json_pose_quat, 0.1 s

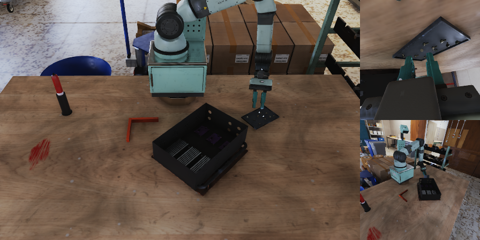R 150 367 44, 65 -11 -75, 16 99 0, 25. Camera 1176 1 897, -74 1 -67, 1 100 0
{"arm": {"position": [0.150, 0.367, 0.044], "rotation": [0.351, 0.074, 0.933, -0.030], "gripper": 0.025}}

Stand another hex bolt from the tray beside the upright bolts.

{"arm": {"position": [0.164, 0.366, 0.042], "rotation": [0.413, 0.076, 0.907, -0.037]}}
